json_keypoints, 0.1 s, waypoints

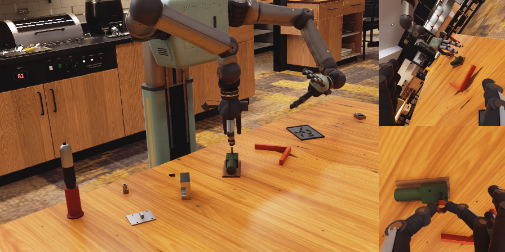R 458 -185 93, -2 3 -100, -67 74 4, 11, tips 0 -16 144, 23 78 145, 0 13 146, -23 78 145. L 444 213 170, 0 -100 0, -50 0 -86, 126, tips 0 75 145, 23 -74 146, 0 -74 146, -23 -74 146. Base. Camera 1541 -1261 660, -73 60 -32, 65 76 -6
{"right": {"points": [460.5, -188.1, 212.6, 468.5, -196.3, 92.1, 447.4, -173.0, 93.3], "thumb": [0.0, -16.0, 144.3], "index": [23.0, 77.8, 144.7], "middle": [0.0, 13.1, 146.1], "ring": [-23.0, 77.5, 144.7]}, "left": {"points": [443.8, 333.3, 169.9, 406.9, 213.1, 107.2, 480.7, 213.4, 233.3], "thumb": [0.0, 75.3, 145.0], "index": [23.0, -74.1, 146.2], "middle": [0.0, -73.9, 146.3], "ring": [-23.0, -74.1, 146.2]}, "base": [0.0, 0.0, 0.000]}

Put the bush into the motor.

{"right": {"points": [460.4, -188.3, 208.2, 464.7, -192.7, 87.9, 451.1, -177.7, 88.6], "thumb": [0.0, -1.3, 137.9], "index": [23.0, 77.8, 144.9], "middle": [0.0, -9.8, 134.5], "ring": [-23.0, 78.1, 144.6]}, "left": {"points": [443.5, 333.5, 169.7, 406.6, 213.3, 107.0, 480.4, 213.7, 233.1], "thumb": [0.0, 75.4, 145.3], "index": [23.0, -73.7, 146.3], "middle": [0.0, -73.7, 146.6], "ring": [-23.0, -73.7, 146.3]}}
